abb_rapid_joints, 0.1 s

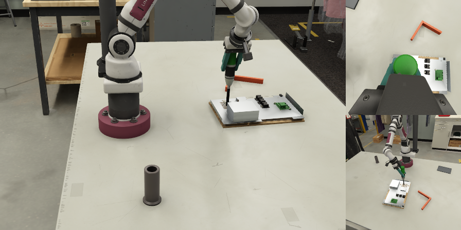R joints 3 25 110 20 64 -138, 365 103 919, -4 50 -87, 100 6 -1, 33. Camera 1 -1324 1496, 11 88 -47, 99 -11 2
MoveAbsJ [2.7,25.5,109.9,19.5,64.2,-138.3], vmax, fine, tool0;
g_MoveTo 33.0;

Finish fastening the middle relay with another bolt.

MoveAbsJ [2.1,27.9,105.7,14.4,69.9,-144.5], vmax, fine, tool0;
g_MoveTo 23.7;
